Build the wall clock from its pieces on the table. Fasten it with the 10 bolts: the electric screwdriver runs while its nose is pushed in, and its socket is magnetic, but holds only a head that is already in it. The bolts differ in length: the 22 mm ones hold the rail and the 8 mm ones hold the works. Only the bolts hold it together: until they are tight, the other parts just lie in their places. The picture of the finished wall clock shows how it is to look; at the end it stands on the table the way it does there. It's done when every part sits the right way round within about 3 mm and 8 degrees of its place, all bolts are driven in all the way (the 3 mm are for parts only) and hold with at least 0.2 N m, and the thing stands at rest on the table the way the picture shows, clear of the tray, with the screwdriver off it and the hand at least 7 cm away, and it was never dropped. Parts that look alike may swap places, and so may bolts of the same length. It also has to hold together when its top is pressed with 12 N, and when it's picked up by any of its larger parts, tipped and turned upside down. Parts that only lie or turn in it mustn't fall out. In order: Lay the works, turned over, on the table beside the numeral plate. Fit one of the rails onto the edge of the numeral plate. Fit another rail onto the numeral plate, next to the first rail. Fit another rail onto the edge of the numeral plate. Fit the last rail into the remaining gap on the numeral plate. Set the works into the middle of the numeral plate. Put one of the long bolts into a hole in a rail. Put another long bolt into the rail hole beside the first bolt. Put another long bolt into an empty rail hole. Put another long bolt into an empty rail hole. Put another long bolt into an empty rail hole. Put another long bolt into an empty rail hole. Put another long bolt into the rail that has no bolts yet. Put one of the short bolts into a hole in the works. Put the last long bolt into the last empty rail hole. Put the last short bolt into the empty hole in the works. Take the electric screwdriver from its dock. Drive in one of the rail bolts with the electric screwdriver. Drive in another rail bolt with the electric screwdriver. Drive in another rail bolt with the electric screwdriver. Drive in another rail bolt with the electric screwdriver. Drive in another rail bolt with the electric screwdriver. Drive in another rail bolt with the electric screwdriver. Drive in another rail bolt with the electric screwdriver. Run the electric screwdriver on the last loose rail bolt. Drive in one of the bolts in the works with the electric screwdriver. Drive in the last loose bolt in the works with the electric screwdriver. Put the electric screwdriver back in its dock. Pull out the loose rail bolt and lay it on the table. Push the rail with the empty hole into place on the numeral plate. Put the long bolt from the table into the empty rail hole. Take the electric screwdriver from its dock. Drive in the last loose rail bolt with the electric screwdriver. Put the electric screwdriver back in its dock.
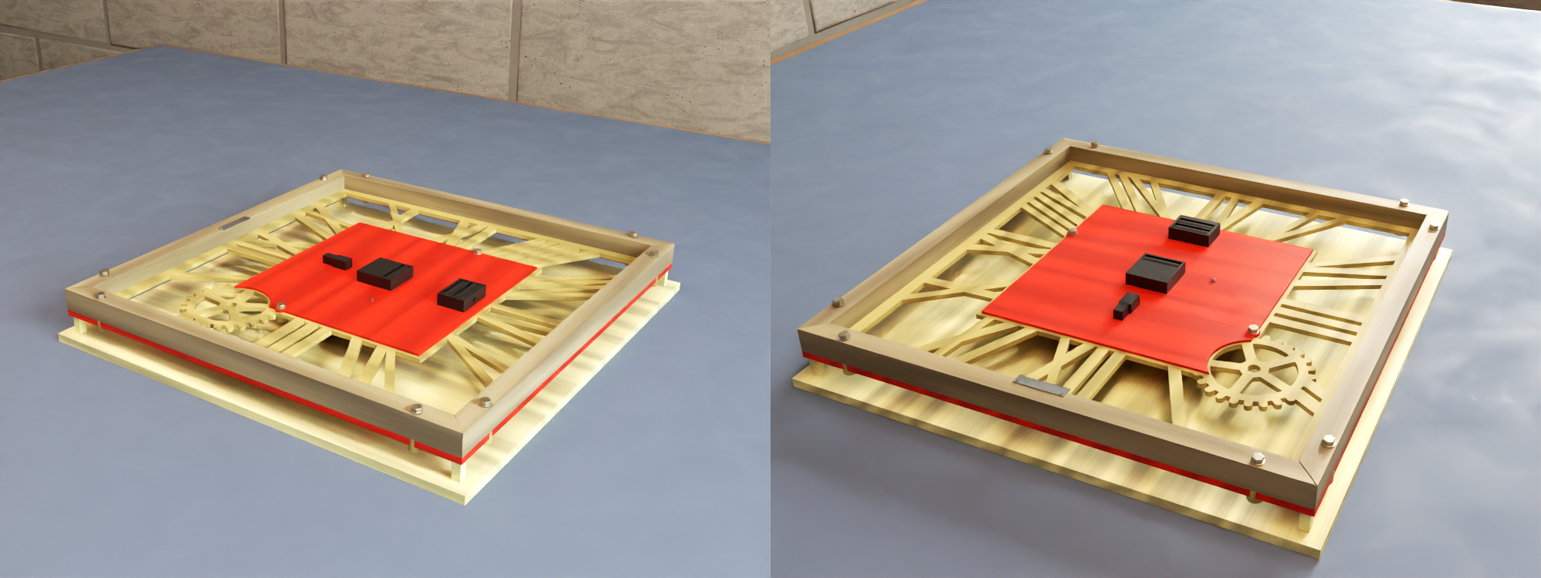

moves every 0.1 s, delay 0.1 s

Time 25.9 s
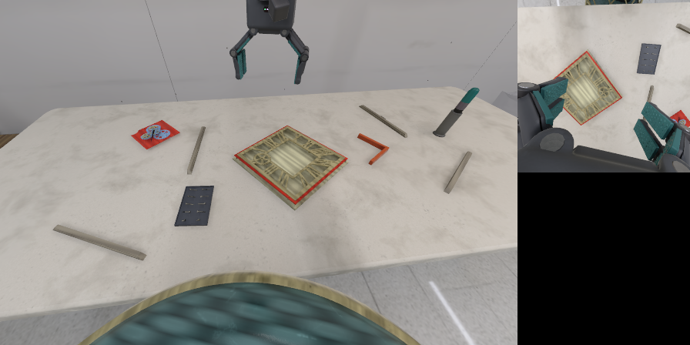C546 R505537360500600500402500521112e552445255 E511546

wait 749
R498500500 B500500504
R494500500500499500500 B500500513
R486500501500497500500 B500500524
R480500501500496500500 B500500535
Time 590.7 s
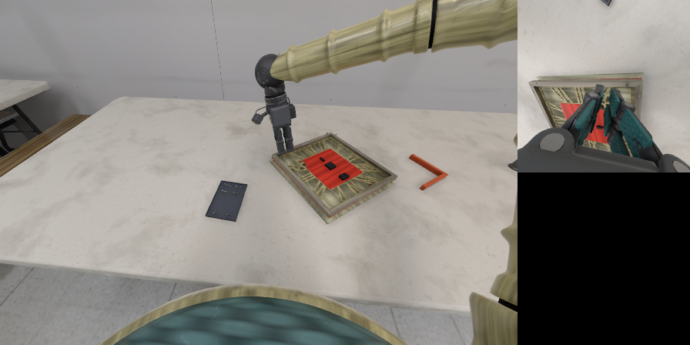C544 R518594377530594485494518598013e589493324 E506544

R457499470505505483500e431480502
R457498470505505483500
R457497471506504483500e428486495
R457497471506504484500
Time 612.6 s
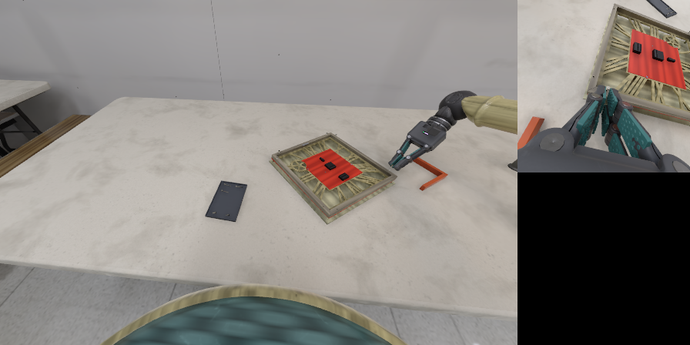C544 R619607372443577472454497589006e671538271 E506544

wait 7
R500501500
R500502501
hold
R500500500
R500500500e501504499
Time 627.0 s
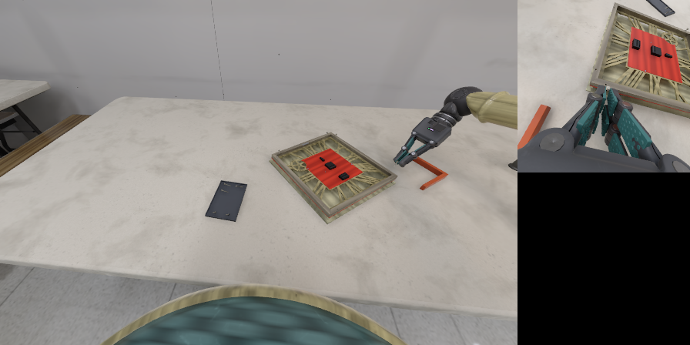C544 R624605374443577472454497589006e670538273 E506544

R494502496
R492501495
R490500495
R492501496
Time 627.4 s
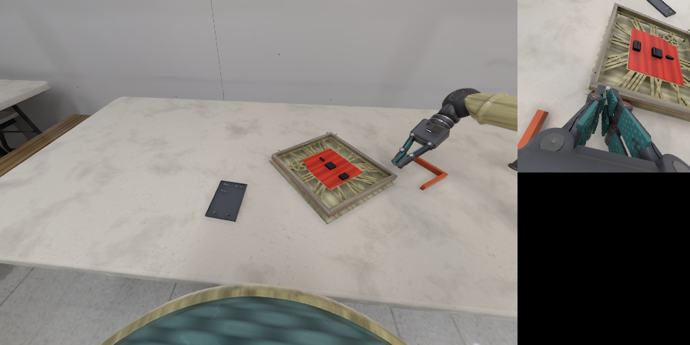C544 R621606372443577472454497589006e670538272 E506544

R495502497
R497502499
hold
hold
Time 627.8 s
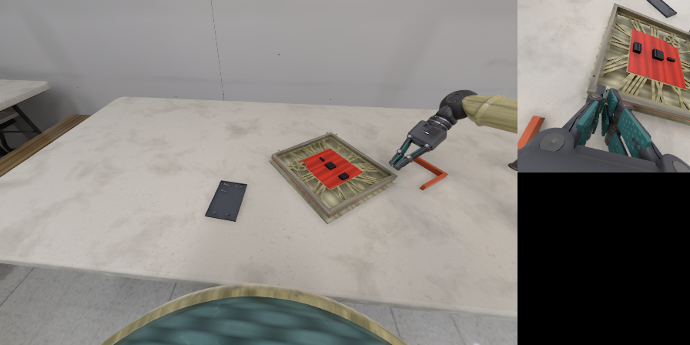C544 R619607372443577472454497589006e671538271 E506544

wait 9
R500500499
hold
R499500499
R499500499
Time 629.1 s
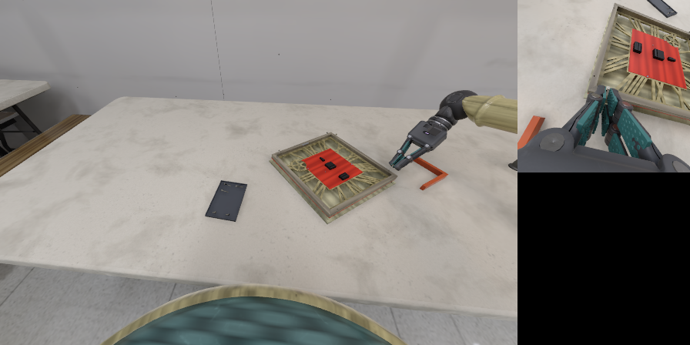C544 R619607372443577472454497589006e671538271 E506544

R499501499
hold
R499501500
hold
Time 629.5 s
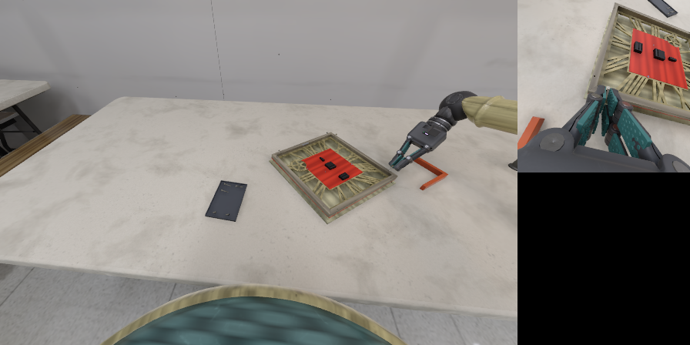C544 R619607371443577472454497589006e671538271 E506544

R499500500
R499500500
R499501500
hold
R499499500
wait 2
R500500500
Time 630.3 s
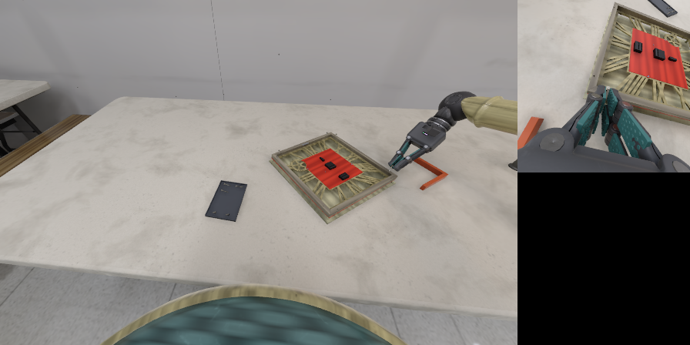C544 R619608371443577472454497589006e671538271 E506544

hold
hold
hold
hold
hold
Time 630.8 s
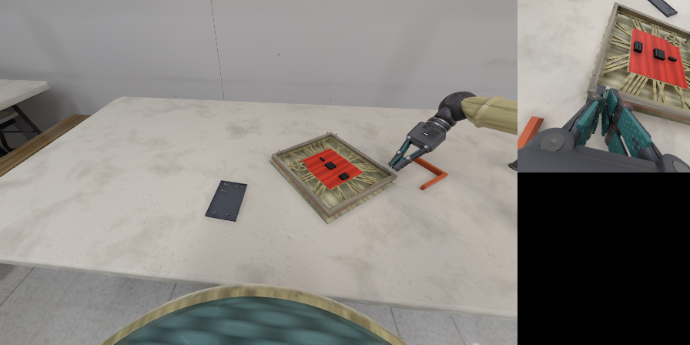C544 R619608372443577472454497589006e671538271 E506544

hold
hold
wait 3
R499498500
R500497501
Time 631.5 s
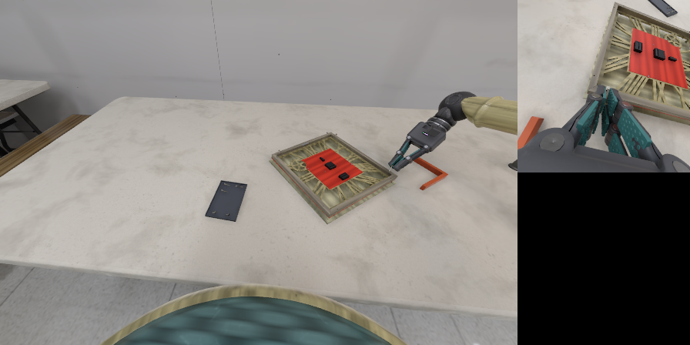C544 R619608372443577472454497589006e671538271 E506544

hold
hold
hold
hold
hold
hold
R499499500
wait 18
R500500499
hold
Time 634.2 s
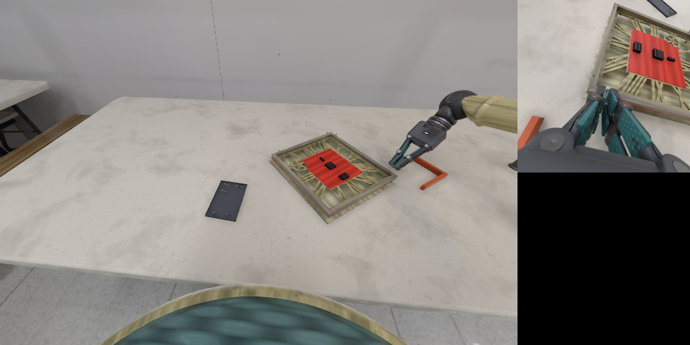C544 R619607372443577472454497589006e671538271 E506544

R499500499
R499500499
hold
R500500499
hold
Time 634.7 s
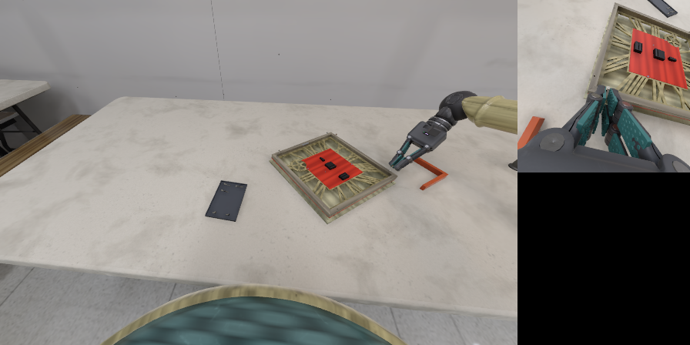C544 R619607371443577472454497589006e671538271 E506544

R499501500
R500501500
hold
hold
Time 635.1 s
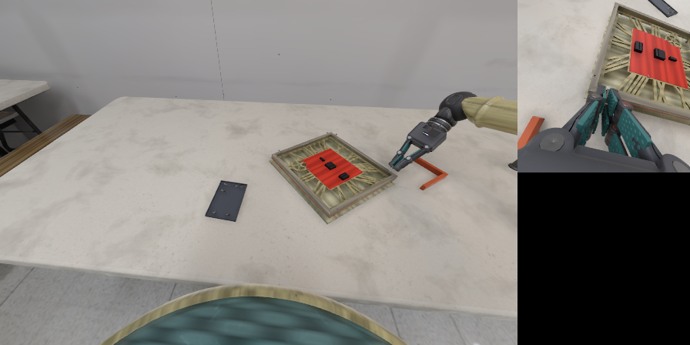C544 R620608371442577472454497589006e671538271 E506544

hold
R499499500
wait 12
R500501500
hold
R499499500
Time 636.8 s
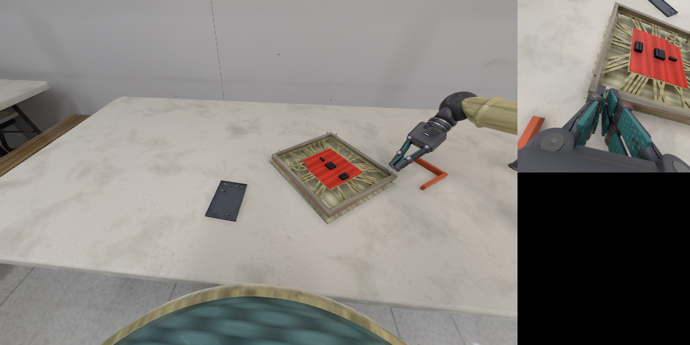C544 R620608371442577472454497589006e671538271 E506544

hold
hold
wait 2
R500500500
hold
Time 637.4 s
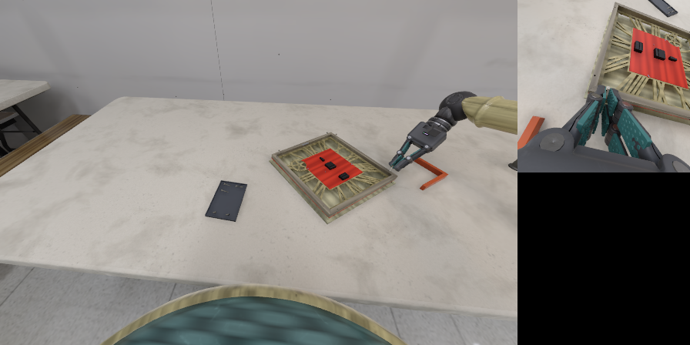C544 R620608371443577472454497589006e671538271 E506544

hold
hold
hold
hold
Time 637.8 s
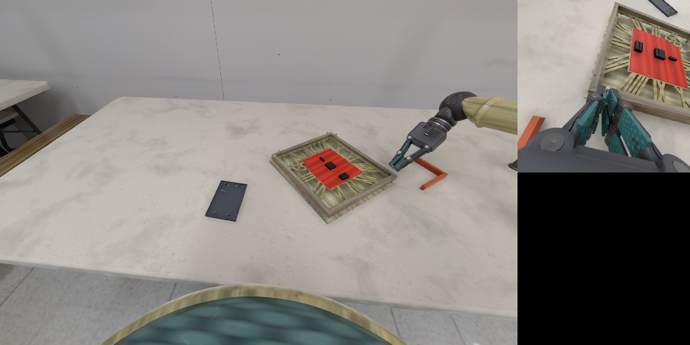C544 R620608371443577472454497589006e671538271 E506544

hold
hold
hold
hold
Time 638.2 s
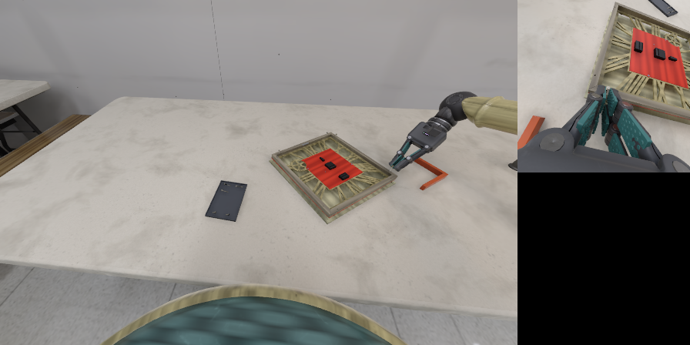C544 R620608371443577472454497589006e671538271 E506544

hold
R499501500
hold
R499499500
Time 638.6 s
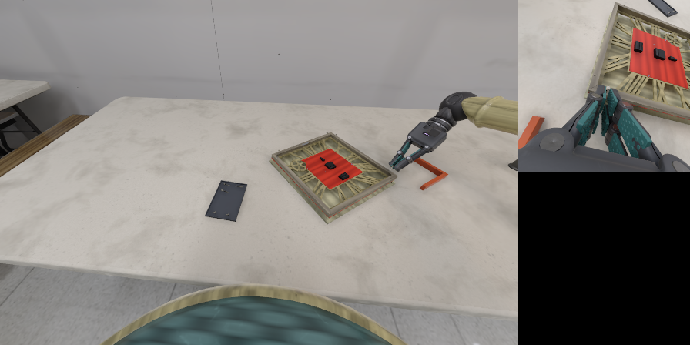C544 R620608371442577472454497589006e671538271 E506544

hold
hold
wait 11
R500499499
R500498499
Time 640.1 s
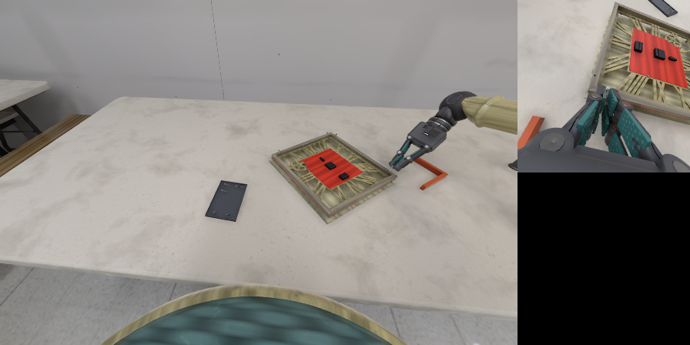C544 R620607371443577472454497589006e671538271 E506544

hold
R499498500
hold
hold
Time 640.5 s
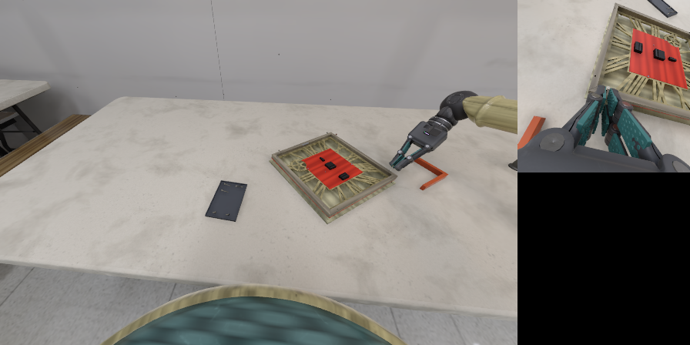C544 R620607371443577472454497589006e671538271 E506544

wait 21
R499500502
R498501503
hold
hold
